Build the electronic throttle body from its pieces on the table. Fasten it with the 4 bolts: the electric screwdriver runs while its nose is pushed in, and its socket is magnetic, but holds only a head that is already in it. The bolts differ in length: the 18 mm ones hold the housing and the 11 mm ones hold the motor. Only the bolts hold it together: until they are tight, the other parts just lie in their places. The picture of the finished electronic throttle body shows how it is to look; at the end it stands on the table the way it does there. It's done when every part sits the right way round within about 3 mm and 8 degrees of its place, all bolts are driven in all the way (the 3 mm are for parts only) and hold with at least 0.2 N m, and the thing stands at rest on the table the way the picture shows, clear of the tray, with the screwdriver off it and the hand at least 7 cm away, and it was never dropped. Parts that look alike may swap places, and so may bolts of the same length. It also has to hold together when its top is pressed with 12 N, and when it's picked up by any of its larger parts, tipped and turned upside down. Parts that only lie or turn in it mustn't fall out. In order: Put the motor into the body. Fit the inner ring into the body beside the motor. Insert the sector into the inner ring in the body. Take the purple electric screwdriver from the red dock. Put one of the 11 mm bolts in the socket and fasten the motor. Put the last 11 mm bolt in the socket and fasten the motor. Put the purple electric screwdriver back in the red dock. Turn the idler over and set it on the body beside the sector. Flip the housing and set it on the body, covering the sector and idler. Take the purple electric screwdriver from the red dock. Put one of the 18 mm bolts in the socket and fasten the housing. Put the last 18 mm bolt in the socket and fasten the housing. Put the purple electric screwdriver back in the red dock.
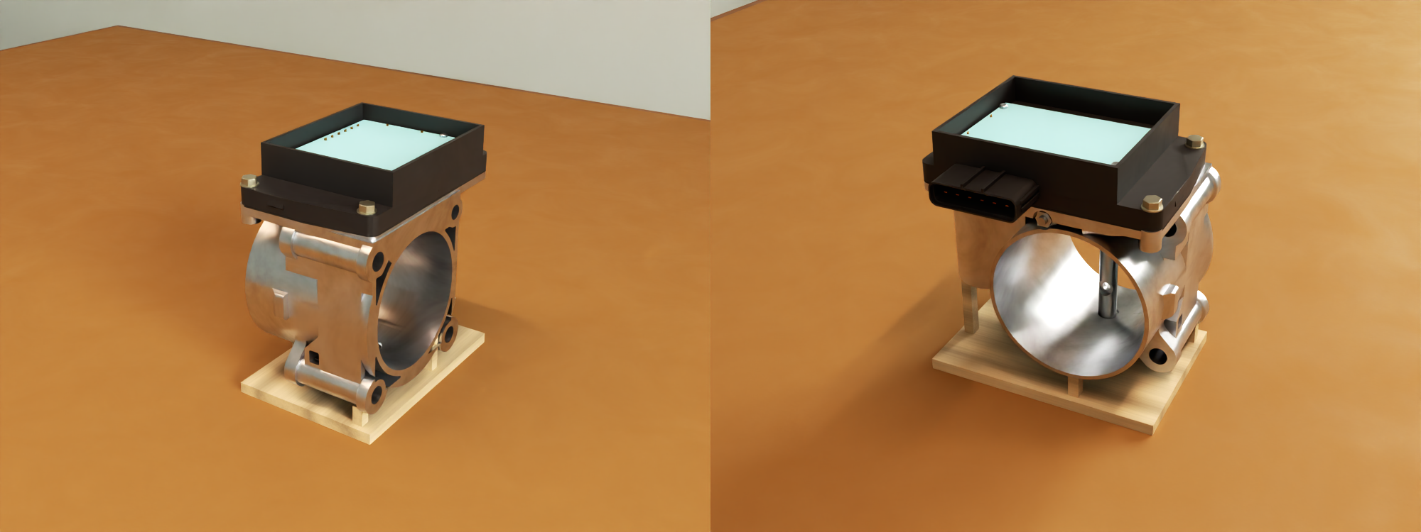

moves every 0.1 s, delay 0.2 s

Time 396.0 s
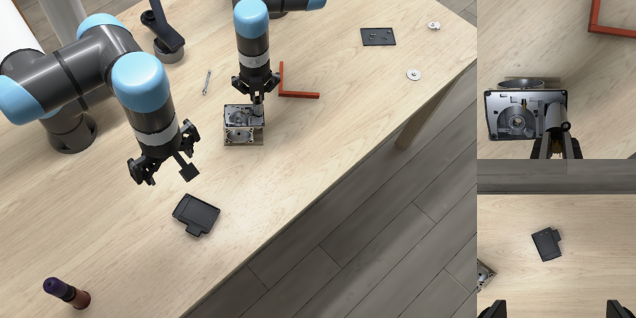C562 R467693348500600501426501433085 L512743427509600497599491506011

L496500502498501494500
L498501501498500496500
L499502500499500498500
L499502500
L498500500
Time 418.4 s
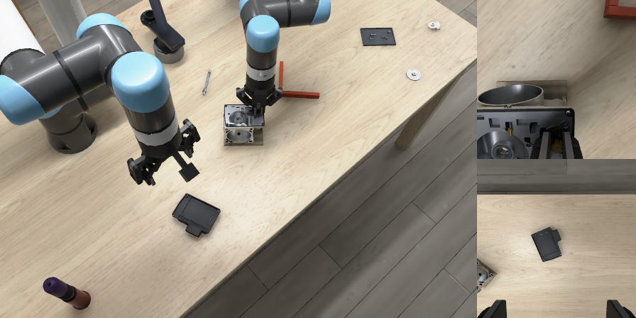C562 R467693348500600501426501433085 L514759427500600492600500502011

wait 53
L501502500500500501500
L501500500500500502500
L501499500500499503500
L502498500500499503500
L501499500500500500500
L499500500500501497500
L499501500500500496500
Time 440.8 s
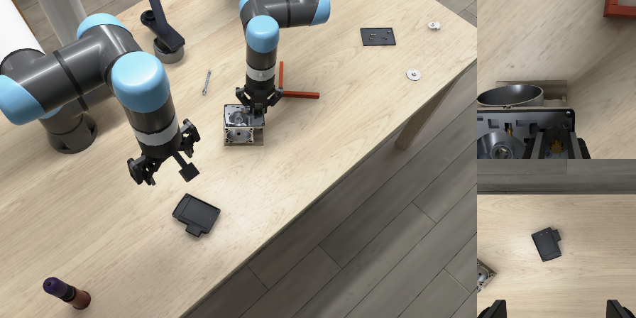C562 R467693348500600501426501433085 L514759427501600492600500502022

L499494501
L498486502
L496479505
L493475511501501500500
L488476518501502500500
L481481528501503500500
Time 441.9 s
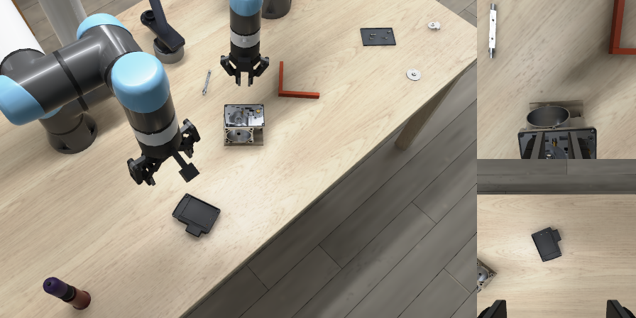C562 R467693348500600501426501433085 L502744444500600493600500497022

L472516539502504500500
L474518536502504500500
L476522534502503500500
L478524532502503500500
L480527530501503501500
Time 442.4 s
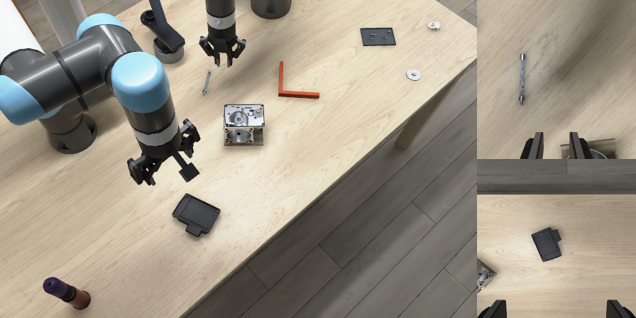C562 R467693348500600501426501433085 L487751466501600496600498490025

L482530527501503501500
L486529522
L491525516501502500500
L495518509
L498510504
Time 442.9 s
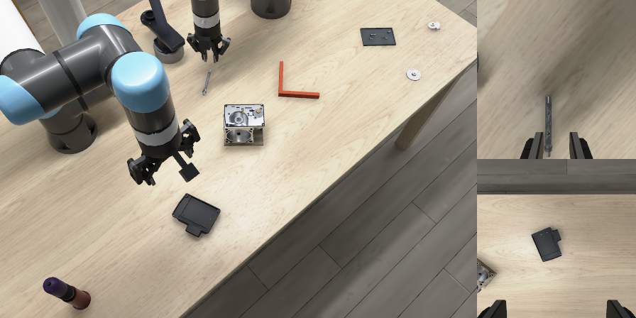C562 R467693348500600501426501433085 L476766481501600498599499485025

L500505501
hold
L500500500
hold
hold
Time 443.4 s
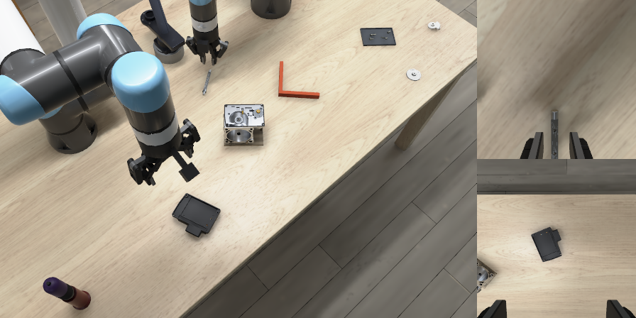C562 R467693348500600501426501433085 L475772483501600499599499484025

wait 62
L500503500
L500508501
L499515501500500501500
L499521501
L499523501
L499520500
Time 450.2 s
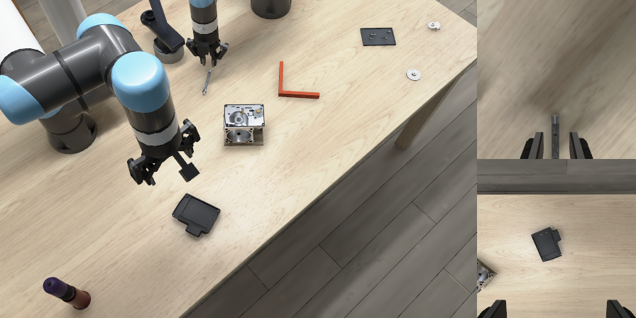C562 R467693348500600501426501433085 L474776484500600499599499484025

L499515500499500500500
L500508500
L500504500
hold
hold
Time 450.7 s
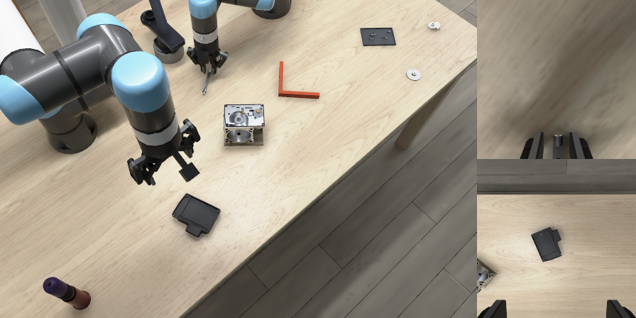C562 R467693348500600501426501433085 L474785484500600498599499484025

L500500500500500500475
hold
hold
hold
hold
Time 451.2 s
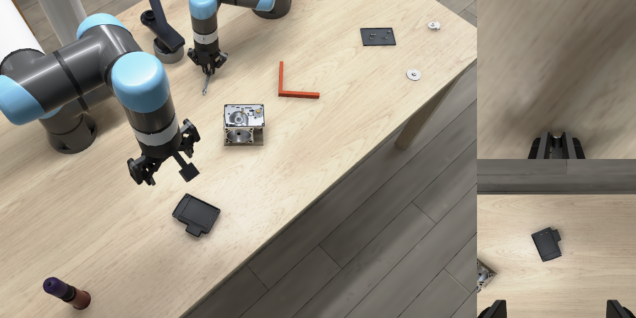C562 R467693348500600501426501433085 L474785484500600498599499484009

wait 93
R501500501500499500500 L500498500
R504500504500498500500 L500495500
R509499508500495499500 L501490498499501501500
R513497512501492499500 L503483495498502503500
R517495516501491499500 L507477488497503505500
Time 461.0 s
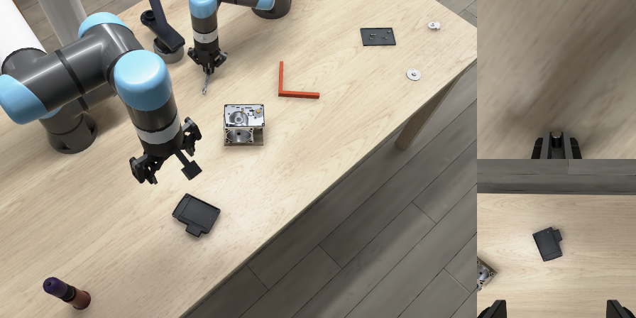C562 R468693350501600501427501431085 L474784484500600498599500484009

R521494520501489498500 L512471479495505508500
R523492524501487497500 L516469473492508510500
R524490527501486497500 L519470469490509511500
R525489528501486498500 L522472468489509511500
R527490528501486498500 L527471468488510512500
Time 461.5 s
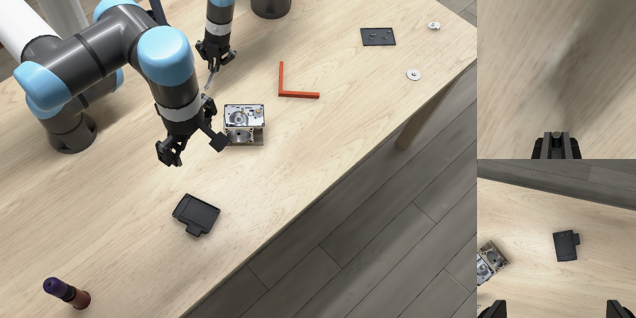C562 R479690361504600502444504418085 L480770474485598488596511473009

R527491527501486497460 L530472469488509512500
R527490527502485497460 L533472469487509511500
R527490526501486497460 L533473470486509511500
R528492526501486497468 L533473471486509511500
R528493526501486496500 L533475474486508510500
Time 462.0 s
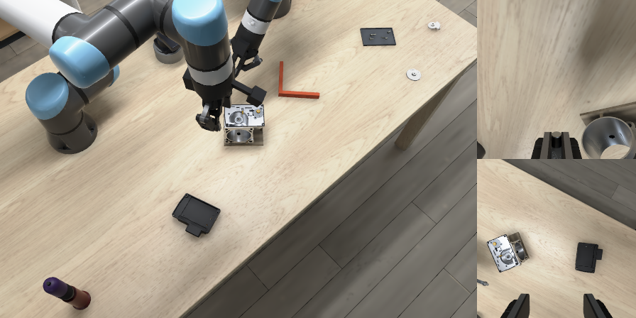C562 R493684376507600505469507405043 L497754456461587471585522452009

R528495527501486496500 L534477475486508510500
R527495527500486497500 L534478475485507510500
R528495527500486497500 L534477474485507510500
R529496528500486496500 L534476475485506510500
R529498529500485496500 L534477476484506510500
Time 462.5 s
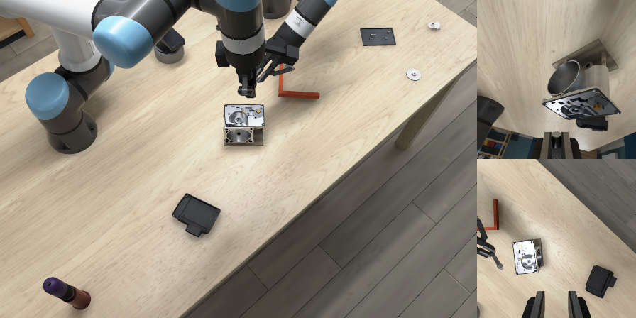C562 R507681390510599508493508401022 L513742444443570458573521436009

R528502528500486496500 L534478477483506509500
R526507527500486496500 L535478478482505510500
R523510523500487496500 L532479479482505510500
R519511520500489497500 L526481479483504509500
R516511516500491497500 L516485480486503507500
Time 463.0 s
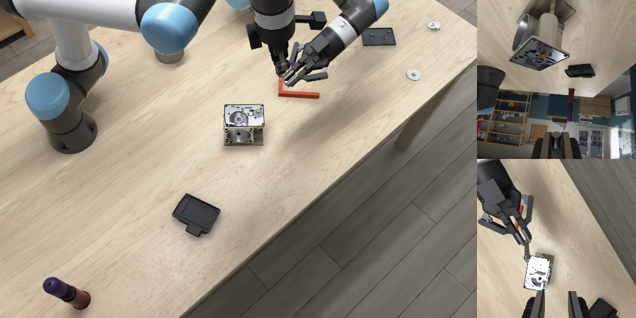C562 R522681406514598510521507402022 L533729431427544447562511423009

R513511513500493498500 L505491484491502505500
R509509508500495498500 L497496488495501503500
R505508505 L494498492497501501500
R502505502500499499500 L495499496
L497500499
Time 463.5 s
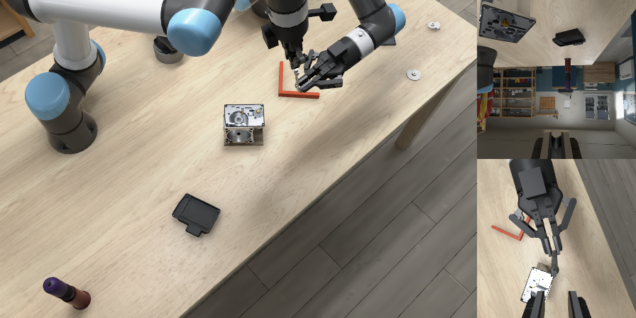C562 R530687414516598512537506407022 L540722422421523444558500419009

hold
hold
R501500500
hold
R500500500
hold
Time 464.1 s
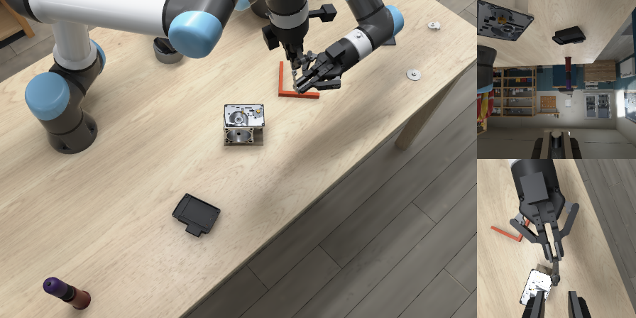C562 R530688414517598513537505407022 L539722421420522444557499418009

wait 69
R500501500500501500500
R500504500501502500500
R501509501501503500500
R501514502501504499500
R501516503501504499500
R502513502500503500500
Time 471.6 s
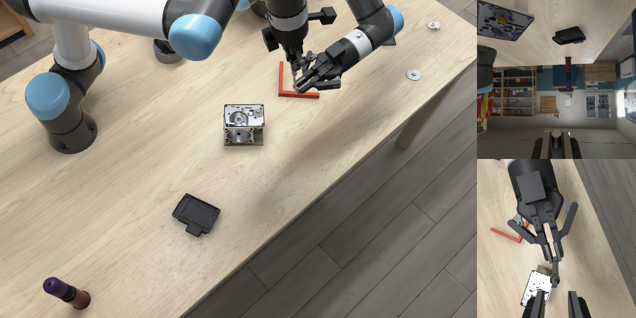C562 R531690415518598513535506406022 L539722421420522444557499418009

R502509501500502500500
R501506500
R501504500
hold
hold
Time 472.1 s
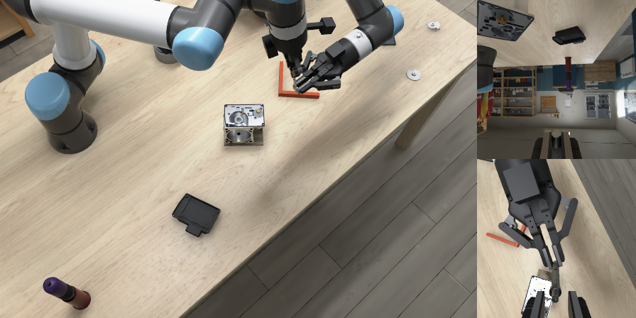C562 R531697415519597513530507405022 L539722421420522444557499418009

R500500500500500500478
hold
hold
hold
hold
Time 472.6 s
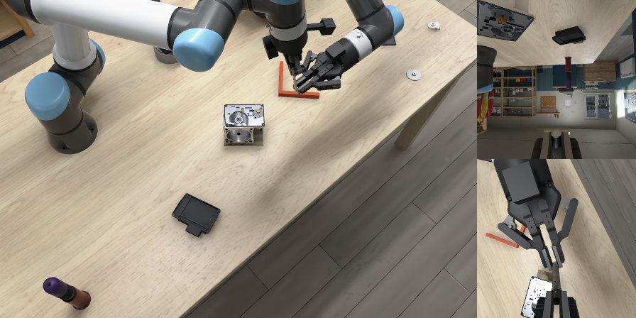C562 R532697416519597513530507405005 L539722421420522444557499418009

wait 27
L500500500500500500515
hold
hold
hold
L501500500
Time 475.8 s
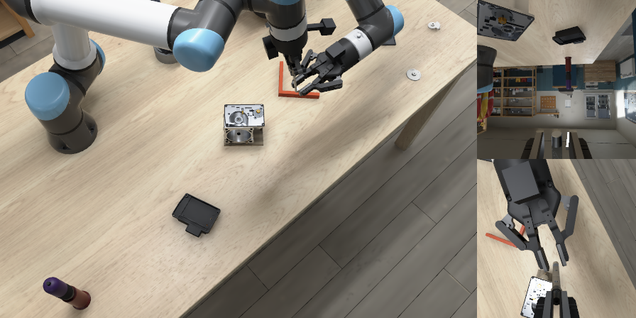C562 R532697415519597513530507405005 L539722421420522444558499418024

L503499502
L507498505
R497501498 L513497508501499500500
R493502496500502500500 L519497512504499500500
R489504495501507501500 L525499519508498500500
R485507494501512503500 L530501525513496501500
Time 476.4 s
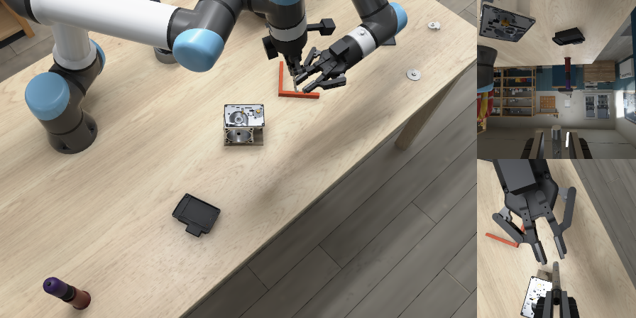C562 R531697415519597513530507405005 L542721423421523443558499419024

R482510495502519504500 L533503528517495501500
R480511497503526505500 L536505530520494500500
R480513499503530506500 L537506529521492500500
R480514502503532507500 L537507529521491500500
R480514505502533507500 L537508532521491500500
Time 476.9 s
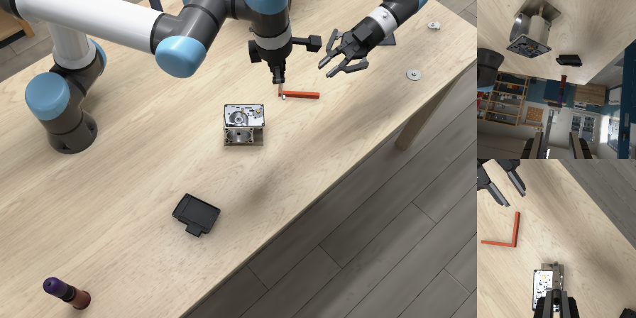C562 R523702413517598511501511401005 L558722437425536444565520427024

R481514506502533506500 L536508533520490500500
R482515507501533506500 L536509533520489499500
R483515509501532506500 L534509531519489499500
R485515510501533505500 L534509531518488499500
R486517510501533505500 L533510531518487499500
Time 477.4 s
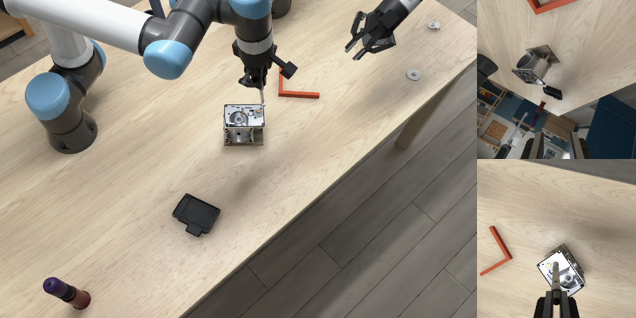C562 R513709414511599508446513417005 L576725453434553447575543450024

R487518508500532504500 L532511532518487499500
R487519507499532504500 L532511532518486498500
R489520507499531504500 L533510532517485498500
R492520506499530503500 L535511533516485498505
R493520505500525503500 L536512533516484497500
